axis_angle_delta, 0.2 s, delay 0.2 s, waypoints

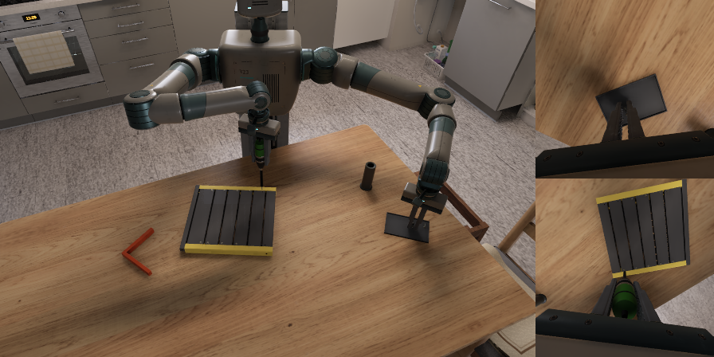R 422 15 192, 0 0 -100, -34 -94 0, 37. L 569 546 26, 0 0 -100, -47 -88 0, 10. Base. Camera 1431 92 1114, -70 -4 -71, -4 100 -2

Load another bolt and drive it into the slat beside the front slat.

right position: 0.2 0.1 -0.4; rotation: -0.24 0.07 -0.97 0.6; gripper: 2.7
left position: 0.0 0.0 0.0; rotation: -0.95 -0.19 -0.26 0.3
base: 0.0 0.0 0.0
